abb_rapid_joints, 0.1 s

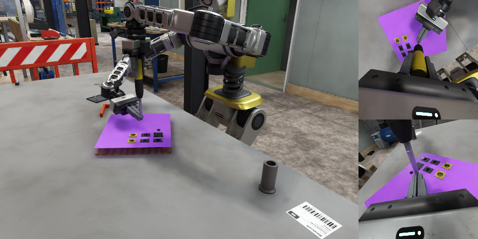R joints 60 34 -84 79 -36 55 -95, 426 5 76, -24 91 -34, 97 26 0, 1. L joints 104 16 -87 91 -77 96 16, 424 15 253, 0 0 -100, -86 -50 0, 30. Torso joints 362. Base. Camera 836 921 485, -50 -77 -39, -84 55 0
T_ROB_R: MoveAbsJ [60.4,34.2,-84.3,79.3,-36.3,55.2,-95.1], vmax, fine, tool0;
T_ROB_R: g_MoveTo 1.4;
T_ROB_L: MoveAbsJ [103.6,16.2,-87.2,90.6,-76.9,96.4,15.6], vmax, fine, tool0;
T_ROB_L: g_MoveTo 30.2;
Set_torso [362.5];
Set_base [0.0,0.0,0.0];

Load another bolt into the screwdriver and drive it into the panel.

T_ROB_R: MoveAbsJ [60.3,34.3,-84.2,79.4,-36.2,55.2,-95.2], vmax, fine, tool0;
T_ROB_R: g_MoveTo 0.0;
T_ROB_L: MoveAbsJ [103.6,16.2,-87.2,90.5,-76.8,96.4,15.5], vmax, fine, tool0;
T_ROB_L: g_MoveTo 20.5;
Set_base [-0.2,0.0,0.0];
